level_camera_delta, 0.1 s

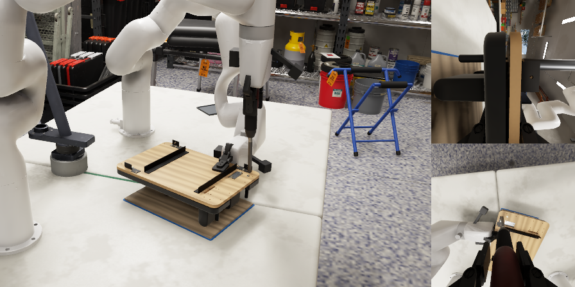R 104 326 985, 4 100 3, -34 5 -94, 41. L 42 528 1015, -39 2 -92, -1 -100 -1, 24. Camera 610, 2 40 91, 100 -5 0

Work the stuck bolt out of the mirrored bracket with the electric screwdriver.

R497500503502559501499 L496506498504500499476
